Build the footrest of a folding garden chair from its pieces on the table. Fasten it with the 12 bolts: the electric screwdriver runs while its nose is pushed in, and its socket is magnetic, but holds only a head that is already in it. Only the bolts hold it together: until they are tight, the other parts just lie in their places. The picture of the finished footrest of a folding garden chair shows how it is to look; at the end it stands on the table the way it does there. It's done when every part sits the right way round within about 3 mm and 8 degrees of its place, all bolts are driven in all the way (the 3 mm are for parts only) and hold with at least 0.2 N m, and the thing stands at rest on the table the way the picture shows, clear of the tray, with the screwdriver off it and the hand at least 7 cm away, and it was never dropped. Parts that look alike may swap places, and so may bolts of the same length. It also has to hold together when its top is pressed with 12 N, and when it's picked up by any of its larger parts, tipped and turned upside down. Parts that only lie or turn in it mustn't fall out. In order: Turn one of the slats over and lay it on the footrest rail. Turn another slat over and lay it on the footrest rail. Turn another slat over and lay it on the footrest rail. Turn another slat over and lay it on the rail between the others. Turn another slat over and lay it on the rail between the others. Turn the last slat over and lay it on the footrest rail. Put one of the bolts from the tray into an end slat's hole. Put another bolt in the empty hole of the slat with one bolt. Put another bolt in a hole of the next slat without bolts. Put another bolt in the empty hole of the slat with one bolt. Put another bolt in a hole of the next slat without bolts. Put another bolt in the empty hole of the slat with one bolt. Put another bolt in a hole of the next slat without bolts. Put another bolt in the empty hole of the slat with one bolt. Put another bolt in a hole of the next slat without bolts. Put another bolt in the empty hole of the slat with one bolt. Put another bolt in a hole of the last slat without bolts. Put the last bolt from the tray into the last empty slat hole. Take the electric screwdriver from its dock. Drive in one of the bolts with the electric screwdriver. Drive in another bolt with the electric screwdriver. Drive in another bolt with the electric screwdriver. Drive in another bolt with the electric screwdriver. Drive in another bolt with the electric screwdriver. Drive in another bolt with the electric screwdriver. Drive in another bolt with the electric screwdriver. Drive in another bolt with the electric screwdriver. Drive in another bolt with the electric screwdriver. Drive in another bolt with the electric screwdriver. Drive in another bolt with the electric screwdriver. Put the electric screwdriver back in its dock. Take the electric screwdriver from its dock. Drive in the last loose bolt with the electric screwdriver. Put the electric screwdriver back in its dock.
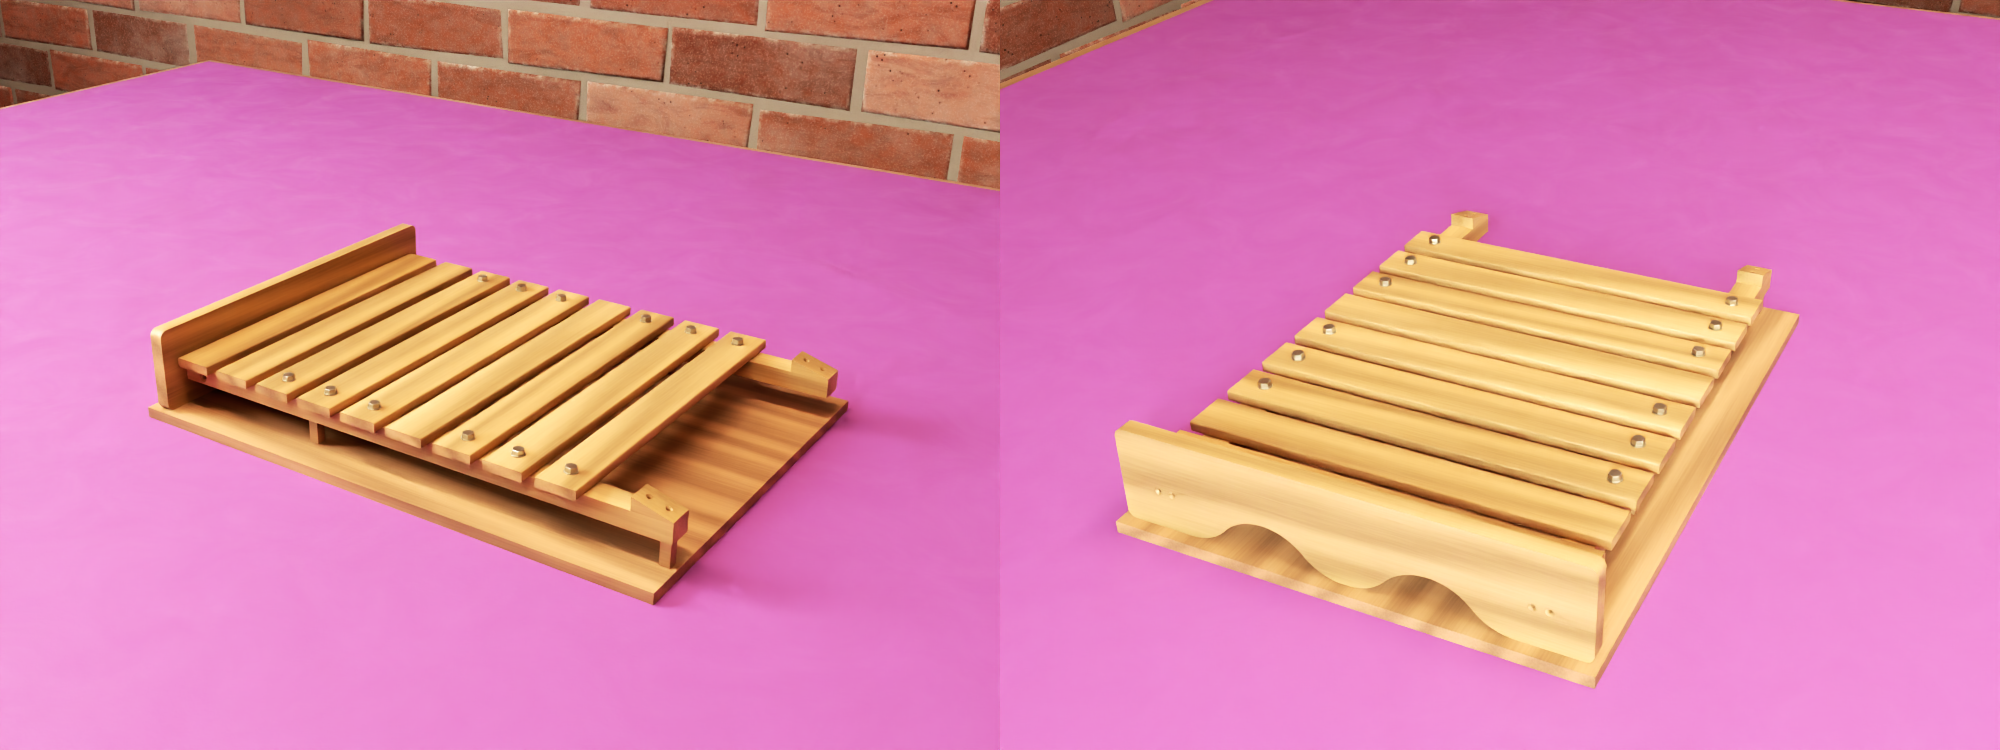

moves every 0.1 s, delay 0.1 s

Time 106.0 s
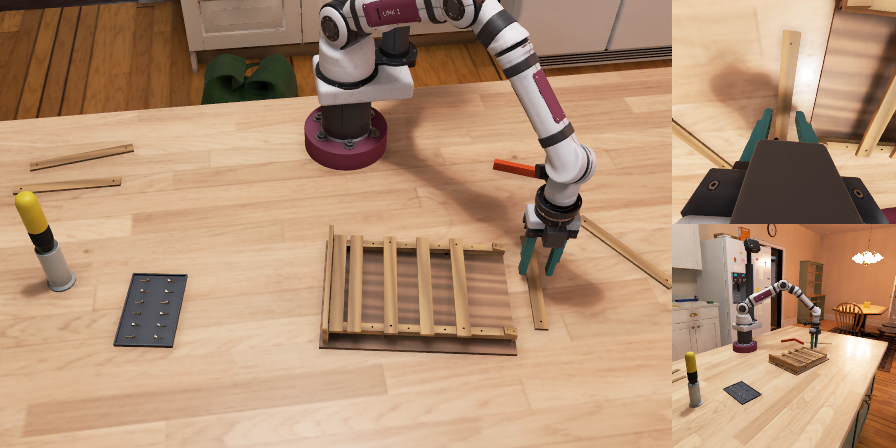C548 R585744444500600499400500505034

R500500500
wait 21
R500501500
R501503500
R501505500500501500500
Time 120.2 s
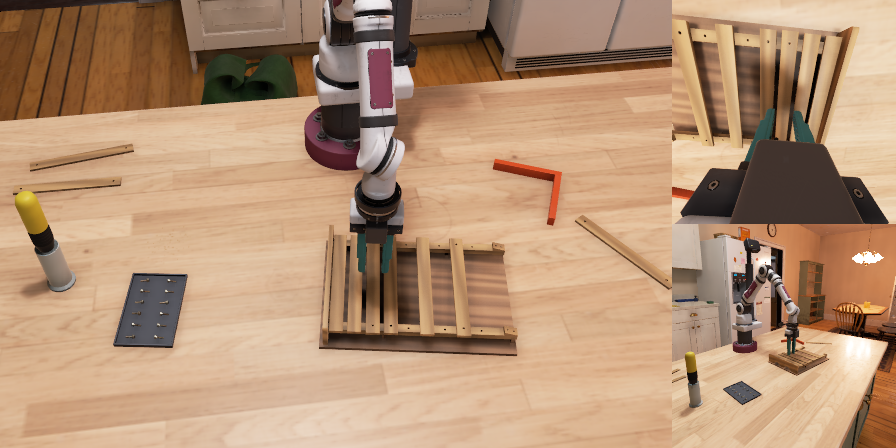C548 R515733438500600499400500505026

hold
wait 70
R504500501
R509500504500499500507
R516500507499498500500
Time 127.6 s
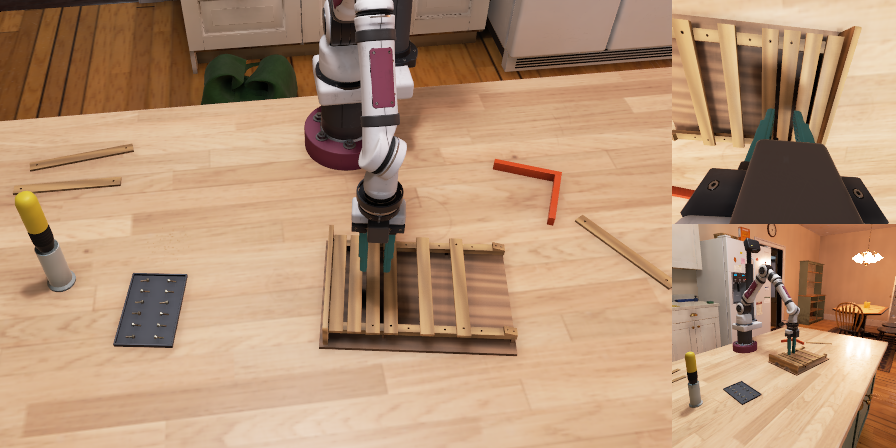C548 R516733438500600499400500505026

R525500511499497499500
R534500515498495499500
R540500518497493499500
R544499520497491498500
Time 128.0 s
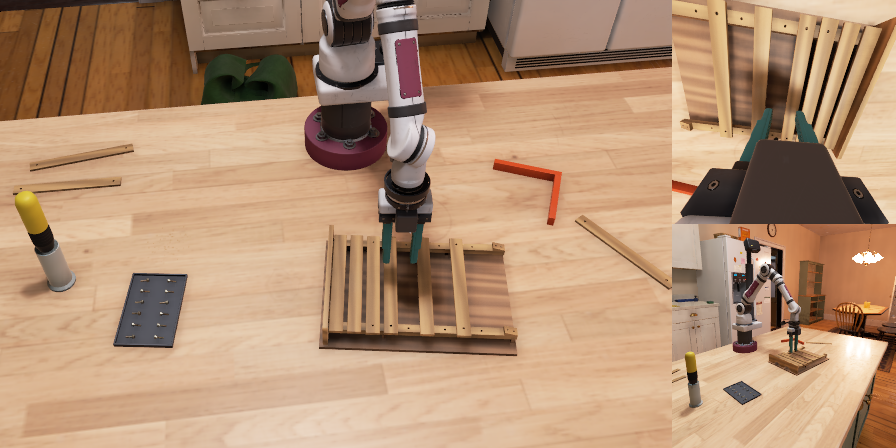C548 R528733444500600496400500499033

R547499521497489498500
R548499522497488498500
R548498523496488497500
R547498523496489497500
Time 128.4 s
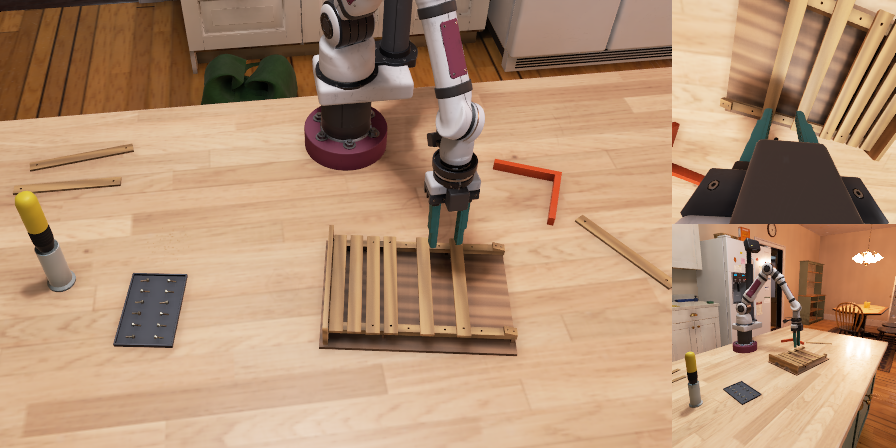C548 R549733453502600491402501482033

R548498523497489498500
R548499523497488498500
R549500523497488497500
R549499523497489497500
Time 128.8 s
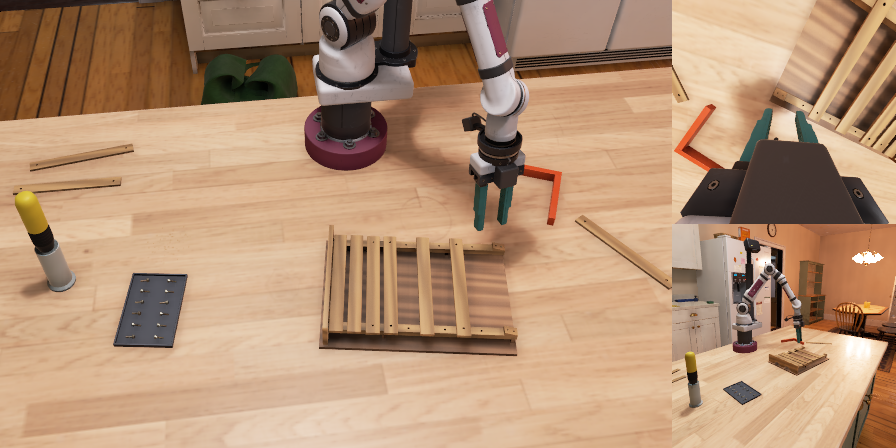C548 R569732462506599485406501466033

R549498522497489497500
R550498522497488497500
R551499522496488497500
R549502521496489497500
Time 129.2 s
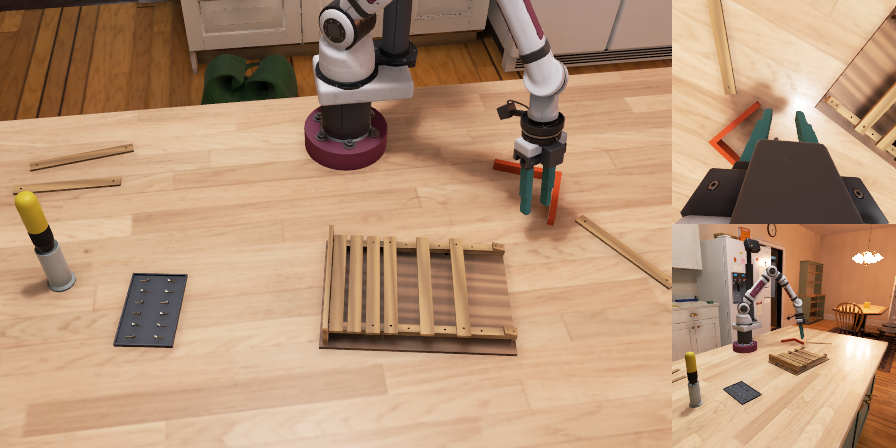C548 R591731471511598481413500450033

R544505520497490498500
R536511517498492498500
R528517514499495498500
R519519509
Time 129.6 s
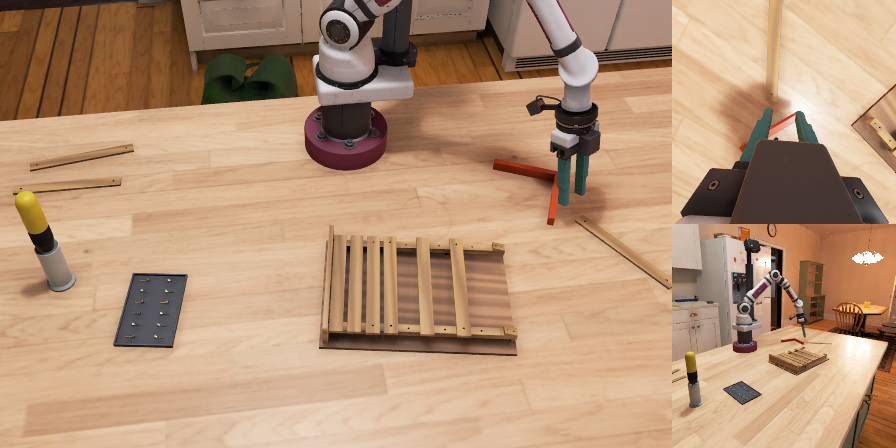C548 R608735479515596478420499440033

R511518505500498499500
R505514502
R502508500
R500504499
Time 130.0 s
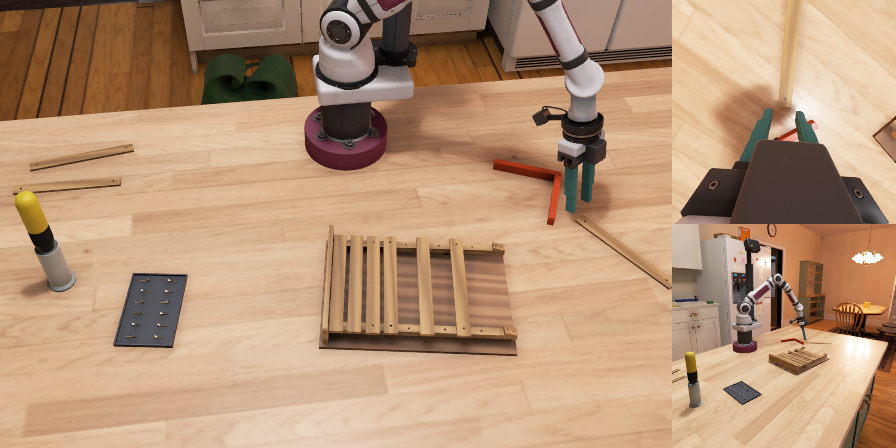C548 R613742481516596478421499438033

hold
R500500500
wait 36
R501501498
R503503496
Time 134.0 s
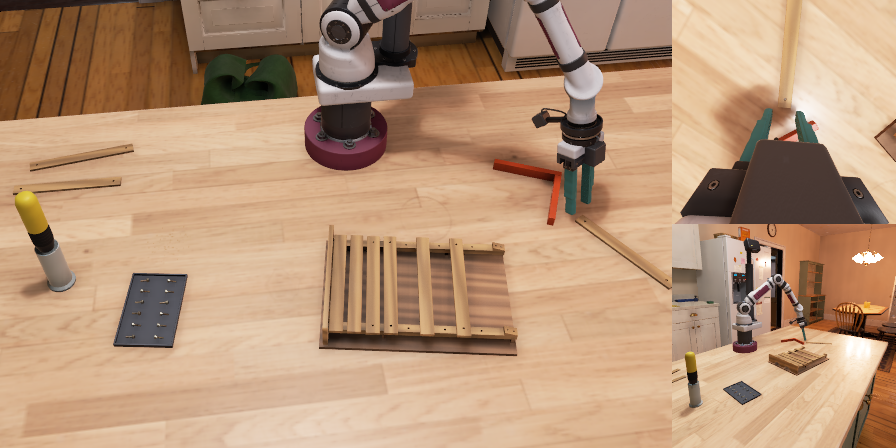C548 R613742481517596478422500438033

R505506494500501500500
R506509492
R505509493
R504507495
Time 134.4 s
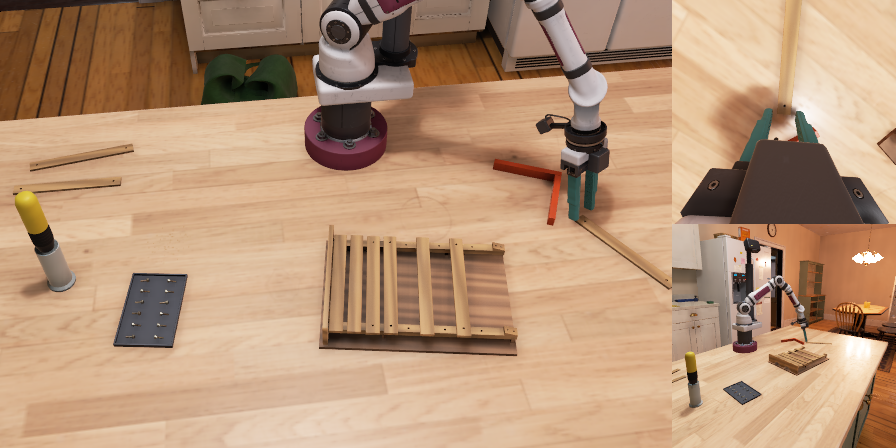C548 R615745478516596478421499439033

R502505497
R500505499500500500497
R500503500
hold
